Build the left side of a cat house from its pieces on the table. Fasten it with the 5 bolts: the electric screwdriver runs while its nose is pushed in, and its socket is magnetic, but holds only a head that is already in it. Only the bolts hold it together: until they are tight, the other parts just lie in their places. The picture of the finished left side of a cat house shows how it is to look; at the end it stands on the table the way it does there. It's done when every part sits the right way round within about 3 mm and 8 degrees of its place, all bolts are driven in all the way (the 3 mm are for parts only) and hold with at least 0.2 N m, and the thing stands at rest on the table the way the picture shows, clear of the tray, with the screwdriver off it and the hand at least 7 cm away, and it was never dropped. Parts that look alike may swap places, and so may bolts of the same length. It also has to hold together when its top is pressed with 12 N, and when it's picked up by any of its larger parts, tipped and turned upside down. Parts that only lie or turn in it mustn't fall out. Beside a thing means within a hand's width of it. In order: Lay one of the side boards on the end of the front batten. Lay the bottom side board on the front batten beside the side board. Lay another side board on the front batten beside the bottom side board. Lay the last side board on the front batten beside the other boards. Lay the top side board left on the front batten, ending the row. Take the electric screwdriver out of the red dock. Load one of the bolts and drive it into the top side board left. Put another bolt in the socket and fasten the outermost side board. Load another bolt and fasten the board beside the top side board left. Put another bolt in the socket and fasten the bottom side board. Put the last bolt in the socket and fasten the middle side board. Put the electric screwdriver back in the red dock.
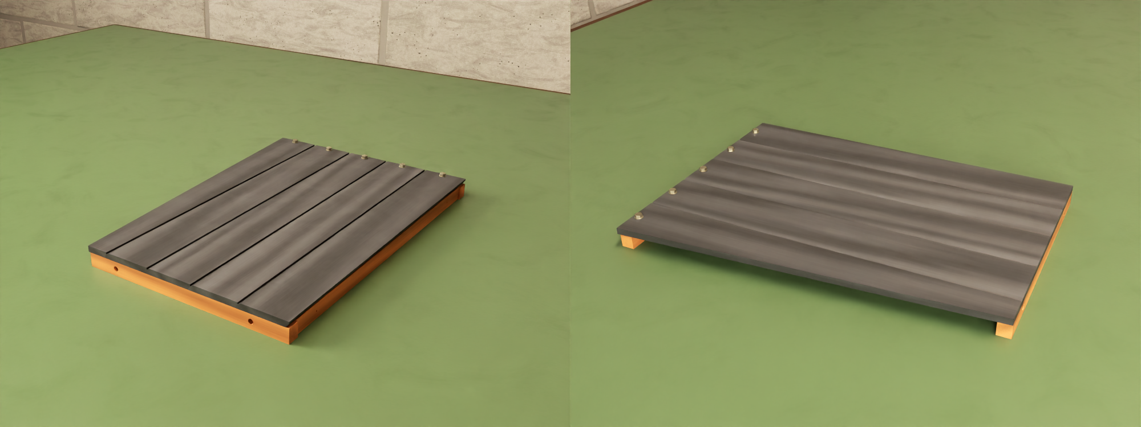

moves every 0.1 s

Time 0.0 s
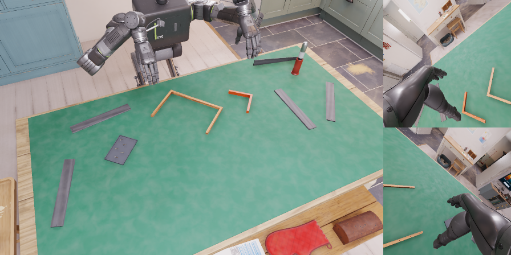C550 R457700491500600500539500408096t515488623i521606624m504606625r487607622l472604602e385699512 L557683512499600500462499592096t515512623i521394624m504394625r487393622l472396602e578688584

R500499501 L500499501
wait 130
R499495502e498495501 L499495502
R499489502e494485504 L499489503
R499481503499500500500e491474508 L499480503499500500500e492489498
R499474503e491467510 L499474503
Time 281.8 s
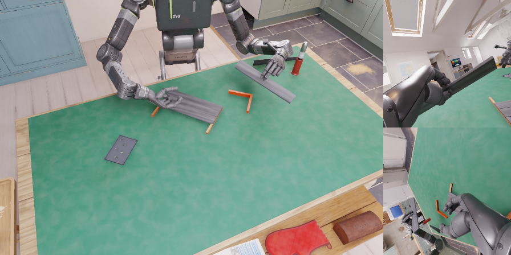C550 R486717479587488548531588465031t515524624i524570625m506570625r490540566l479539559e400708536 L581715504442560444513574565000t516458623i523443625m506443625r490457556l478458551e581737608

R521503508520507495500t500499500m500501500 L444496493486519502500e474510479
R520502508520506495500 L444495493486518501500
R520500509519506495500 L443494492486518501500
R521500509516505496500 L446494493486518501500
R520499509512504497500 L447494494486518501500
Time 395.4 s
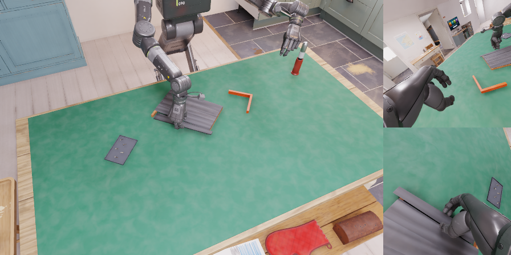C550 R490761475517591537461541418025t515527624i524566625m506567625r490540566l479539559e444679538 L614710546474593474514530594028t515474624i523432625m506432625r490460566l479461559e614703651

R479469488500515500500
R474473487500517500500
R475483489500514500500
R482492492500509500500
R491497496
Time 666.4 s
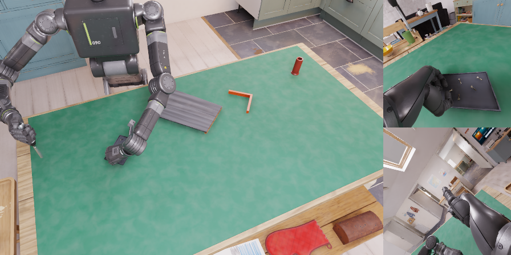C550 R365694410600497496496495400000t565595580i522549578m505547577r488545576l471548577e285710506 L416769430498594534600499507004t517467606i518439608m506456574r490460566l479461560e468710484

L501506502500498500500
L501505502
hold
L501501501
L501500501
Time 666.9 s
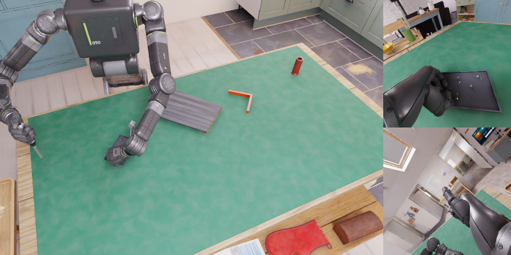C550 R365694410600497496496495400000t565595580i522549578m505547577r488545576l471548577e285710506 L416771431497594534600499509004t517466606i518439607m506456574r490460566l479461560e468711485

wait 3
Li500500501
L501500501t500501501
Lt500500501
L501501501t500496499i500503499m500500499r500499499l500500499
Lt501493497i501506497m500500497r500500497l500500497
Lt500492496i501507496l501500497
Lm500500497r500500497
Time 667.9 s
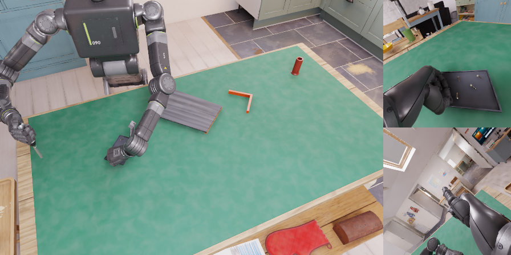C550 R365694409600497496496495400000t565595580i522549578m505547577r488545576l471548577e285710506 L416772431497594534600499509000t518460604i519445605m506456571r490460563l479461557e468711484

Lt500497499i500503499m500500497r500500497l501499497
Lm500500497r500500497
L501500502t501497499i501504499m500500497r500500497l500500498
Lt501496499i501505499m500500497r500500497l500500498
Lt501495498m500500497l500500498
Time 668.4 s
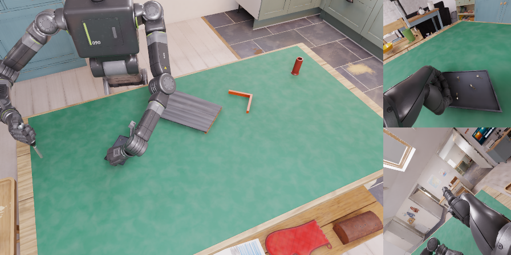C550 R365694410600497496496495400000t565595580i522549578m505547577r488545576l471548577e285710506 L416772431497594534600499509000t518460604i520446606m507456566r490460559l479460553e468711485

Lm500500497r500499498
Lt500495498i500505498l500499499
Lm500499498
Li501505498r499499499
Lt501494498l500499499
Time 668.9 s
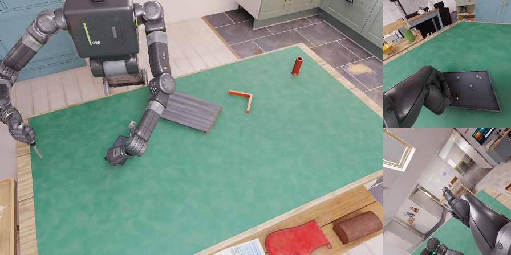C550 R365694410600497496496495400000t565595580i522549578m505547577r488545576l471548577e285710506 L416771431497594534600500509000t518460605i519446606m507455563r490459557l479459552e468711485

Lr499499499
Lr500499499l499499499
Lr500498499e488507504
Lt500492495i501508495r500499500
L500500502t501488492i502512492
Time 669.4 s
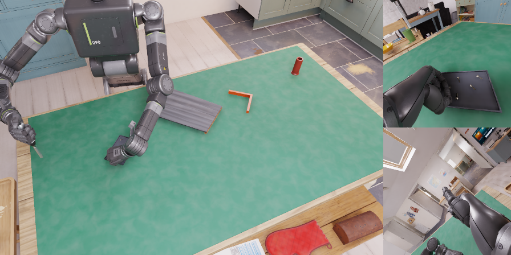C550 R365694410600497496496495400000t565595580i522549578m505547577r488545576l471548577e285710506 L416771431497594534600500509000t518459605i519446607m507455563r490457556l478458551e465713486

L501499502
L501497502t502487492l501500500
L501495501
L501491501
L501490501i502513492r500500499
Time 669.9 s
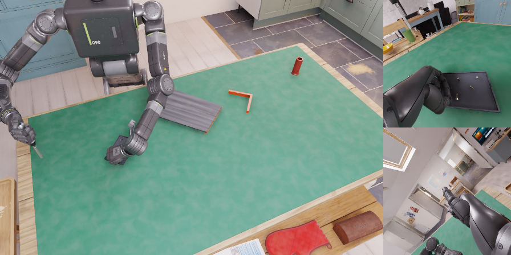C550 R365694409600497496496495400000t565595580i522549578m505547577r488545576l471548577e285710506 L416769431498594534600499509000t518459605i520446607m507455563r490457556l478458551e466713486

hold
hold
hold
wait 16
L501498501
L501495501500499501500
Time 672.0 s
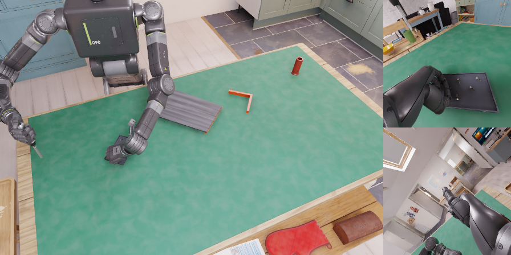C550 R365694409600497496496495400000t565595580i522549578m505547577r488545576l471548577e285710506 L416768431497594534600499509000t518459605i519447607m507455563r490457556l478458551e466713486

L501490501501496502500
L504483502503489504500
R502498502 L507477502504482506500
R507499504501500498500 L513477502506476509500
R513501507501500495500 L517480503507472510500
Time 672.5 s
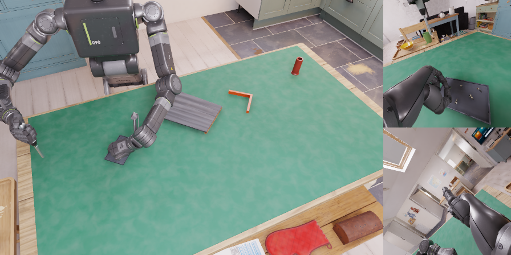C550 R366694410600495496496496400000t565595580i522549578m505547577r488545576l471548577e285710506 L419759431478590537593508536000t518459605i519447607m507455563r490457556l478458551e474718492

R525504512502500490500 L521487505508471511500
R535505515502500485500 L524492506509470511500
R544507519503500482500 L528498508509471511500
R547507520503500481500 L532502509509471511500
R548507521503500480500e558544519 L534505509509471511500
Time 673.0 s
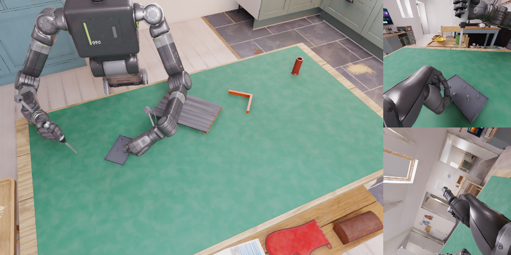C550 R385696418594467495495501400000t565595580i522549578m505547577r488545576l471548577e301728511 L431757433445578530561513578000t518459605i519447607m507455563r490457556l478458551e486728511

R548508521503500480500 L535506509509470511500
R548509521503500480500r500500497 L534506509510470511500
R549508522503500480500 L532505509510471511500
R547506521503500481500e579519532 L522500507510473510500
R544505519503500482500i500500497m500500497r500500498e570509528 L511496506509474510500
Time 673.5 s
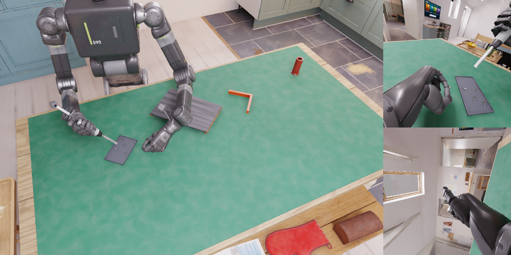C550 R408699427578437493496507400000t565595580i522549578m505547577r488545576l471548576e339744525 L446758435422562508513504599000t518459605i519447607m507455563r490457556l478458551e491735532

R534503515502500486500e550502520 L501493503508479508500
R522502511501500490500e530499512 L497493502505485506500
R509500505501500495500 L496495500503492503500
Ri500500497l500499499 L497498500
hold
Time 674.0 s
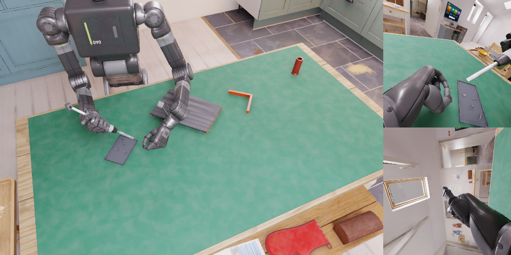C550 R416700431569428491497510401000t565595580i522549578m505547577r488545576l471547576e354745531 L445756435417556497494497600000t518459605i519447607m507455563r490457556l478458551e489738540

Rm500500497
R500499500
Rr500500498
hold
Ri500500497
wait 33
Lt503487492
L498498500498498500500
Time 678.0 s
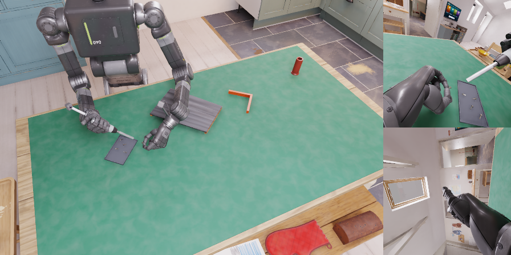C550 R416700431569429491498510400000t565595580i522548578m505547577r488544575l471547576e354745531 L445756435417556497495497600000t518459605i519447607m507455563r490457556l478458551e489738540

L495496501493493499500
L492494502488487498500
L488492504483482497500
L487491504480479497500
L487491502480478497500e455510535
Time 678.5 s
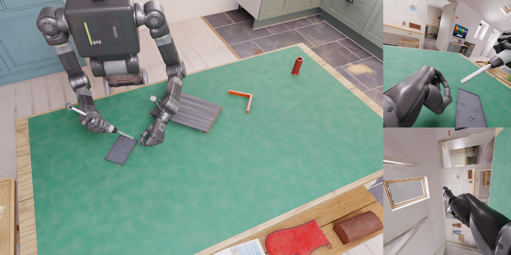C550 R416700431569428491498510400000t565595580i522548578m505547577r488544575l471547576e354745531 L442753435423555466472520594000t518459606i520447607m507455563r490457556l478458551e477743553

L489491500483482498500
L490492500489488499500
L493494499495494499500e482502506
L496497499
L499498499
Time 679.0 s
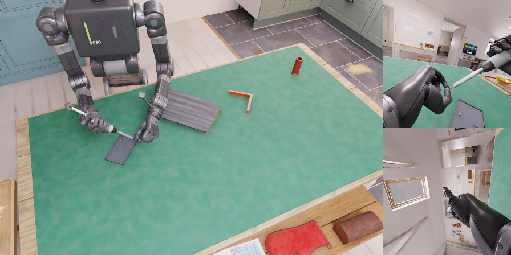C550 R416700431569428491498510400000t565595580i522548578m505547577r488544575l471547576e354745531 L439749434433549444456536582000t519459606i520447607m507455563r490457556l478458551e464744560

hold
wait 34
L499499500
L497498499499500501500
L495497499499501502500
L495497499e506499498
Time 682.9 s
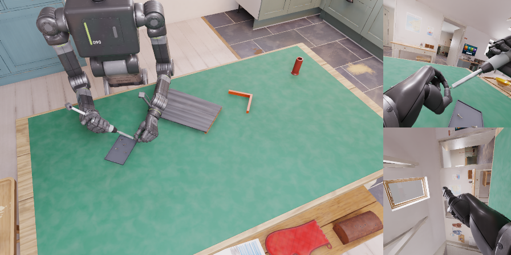C550 R416700431569428491498510400000t565595580i522548578m505547577r488544575l471547576e354745531 L438748434433547443456536582000t519459606i520447607m507455563r490457556l478458551e465744560

L496497499
L497497499
L497498499
hold
hold
